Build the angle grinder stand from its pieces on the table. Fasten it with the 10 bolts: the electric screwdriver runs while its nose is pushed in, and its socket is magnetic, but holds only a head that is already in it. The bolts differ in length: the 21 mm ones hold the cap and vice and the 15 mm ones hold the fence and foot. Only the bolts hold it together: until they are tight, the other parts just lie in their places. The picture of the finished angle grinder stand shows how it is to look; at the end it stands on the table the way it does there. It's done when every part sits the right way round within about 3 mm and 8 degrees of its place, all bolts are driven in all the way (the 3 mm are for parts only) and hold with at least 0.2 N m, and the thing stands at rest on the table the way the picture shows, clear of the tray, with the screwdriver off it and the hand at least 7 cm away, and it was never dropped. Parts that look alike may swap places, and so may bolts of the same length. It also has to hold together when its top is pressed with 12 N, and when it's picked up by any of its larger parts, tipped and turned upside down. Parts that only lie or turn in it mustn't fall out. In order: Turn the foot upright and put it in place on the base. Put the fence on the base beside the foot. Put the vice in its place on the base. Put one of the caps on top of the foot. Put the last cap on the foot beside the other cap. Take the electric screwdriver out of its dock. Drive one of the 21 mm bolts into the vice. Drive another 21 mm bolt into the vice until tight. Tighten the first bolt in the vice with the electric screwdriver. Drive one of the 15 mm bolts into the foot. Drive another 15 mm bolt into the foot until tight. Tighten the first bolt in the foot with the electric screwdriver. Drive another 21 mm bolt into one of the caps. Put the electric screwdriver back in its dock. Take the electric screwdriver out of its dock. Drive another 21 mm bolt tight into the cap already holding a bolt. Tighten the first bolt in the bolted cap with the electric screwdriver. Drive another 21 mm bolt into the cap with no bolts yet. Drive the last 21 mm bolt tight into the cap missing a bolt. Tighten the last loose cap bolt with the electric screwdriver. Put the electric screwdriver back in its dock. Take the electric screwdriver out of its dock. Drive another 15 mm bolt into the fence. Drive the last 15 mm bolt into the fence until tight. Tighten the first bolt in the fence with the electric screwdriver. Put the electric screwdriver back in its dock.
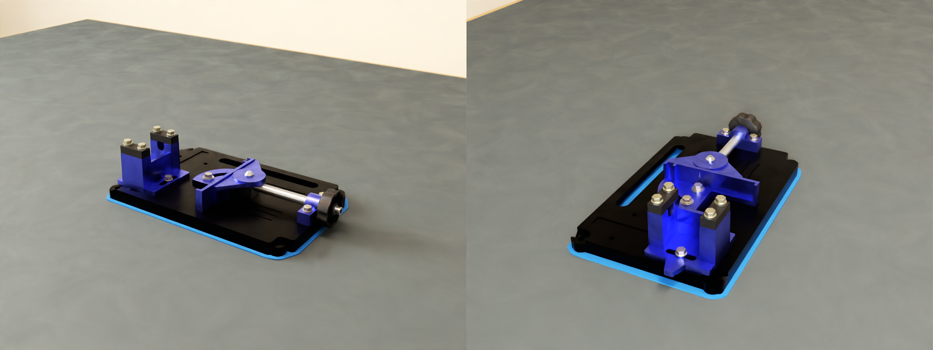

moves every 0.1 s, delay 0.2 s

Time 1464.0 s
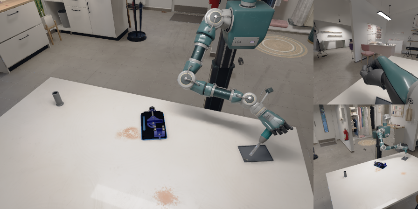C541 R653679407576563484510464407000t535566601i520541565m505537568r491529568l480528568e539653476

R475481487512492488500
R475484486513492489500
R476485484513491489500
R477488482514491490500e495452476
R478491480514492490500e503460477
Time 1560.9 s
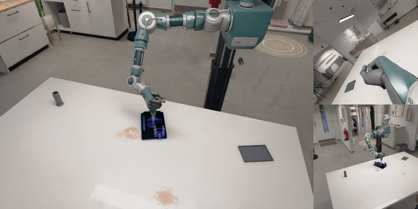C541 R515666442596518481480504402000t534565602i521542564m506537568r491530567l480528567e491598526

hold
Rr498513483
Rt500500499
hold
hold
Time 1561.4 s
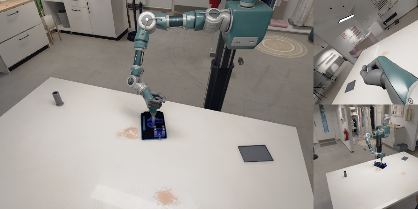C541 R515666442596518481480504402000t535565602i521542564m505537568r491530567l480528567e491598526

hold
hold
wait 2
Rt500501500
hold
hold
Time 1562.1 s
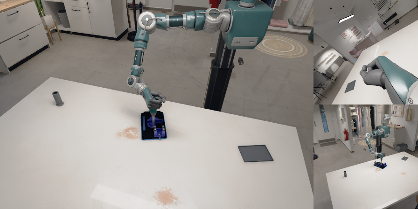C541 R515666442596518481480504402000t535565601i521542564m505537568r491530567l480528567e491598526

hold
hold
Rl498511482
hold
hold
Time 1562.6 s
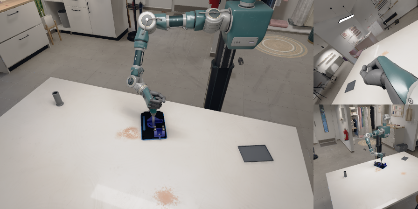C541 R515666442596518481480504402000t535565602i521542564m505537568r491530567l480528567e491598526

hold
hold
R501499501
R501500501500500500500
R501500500
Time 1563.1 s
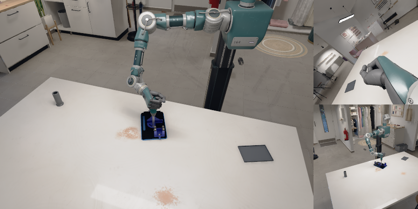C541 R515666442596518481480504402000t535565602i521542564m505537568r491530567l480528567e491598526

hold
R501500500499499500500
R502500501l498511481
R502500502
R502500504t499501500
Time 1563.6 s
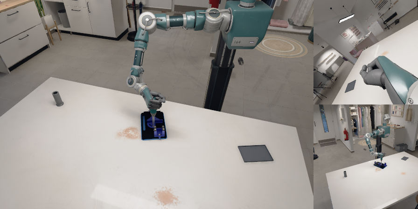C541 R515666442597518481480504402000t535565602i521542564m505537568r491530567l480528567e491598525

R500500504
R499500502
R499500499
R499500498l499511481
R501500498
